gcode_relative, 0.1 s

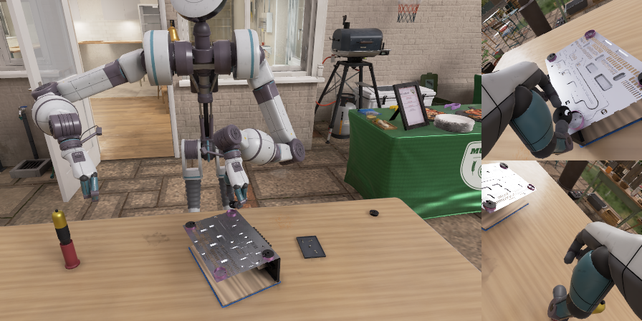R 521 -402 235, 0 0 -100, 90 43 0, 29, tips 24 24 133, 25 92 135, 9 55 92. L 496 80 147, 2 -4 -100, -94 -35 -1, 15, tips 24 -32 133, 26 -80 135, 9 -55 83. Base. Camera 1485 -25 782, -90 12 -42, 13 99 -1

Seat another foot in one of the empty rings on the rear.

T1 G91 G1 X0.0 Y0.0 Z0.0 A0.0 B0.0 C0.0 S28.9
T2 G91 G1 X0.7 Y-3.3 Z-3.7 A-1.4 B-0.5 C0.4 S14.1
